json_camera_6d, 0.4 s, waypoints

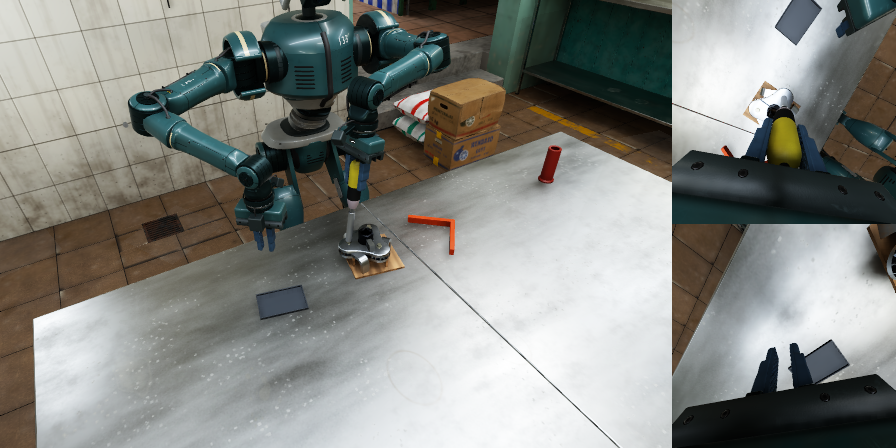R -171 51 1098, 3 79 61, 98 9 -16, 17. L 46 -99 1050, -8 84 54, -63 -46 62, 33. Base. Camera 806, -3 -79 -62
{"right": {"position": [-0.171, 0.051, 1.098], "rotation": [0.179, -0.609, 0.773, 0.983, 0.090, -0.157], "gripper": 0.017}, "left": {"position": [0.046, -0.099, 1.050], "rotation": [-0.770, 0.297, -0.565, -0.634, -0.462, 0.620], "gripper": 0.033}, "base": [0.000, 0.000, 0.000]}

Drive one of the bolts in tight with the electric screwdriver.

{"right": {"position": [-0.171, 0.051, 1.098], "rotation": [0.179, -0.608, 0.773, 0.984, 0.090, -0.157], "gripper": 0.017}, "left": {"position": [0.039, -0.094, 1.047], "rotation": [-0.773, 0.332, -0.541, -0.633, -0.461, 0.621], "gripper": 0.000}, "base": [0.000, 0.000, 0.000]}
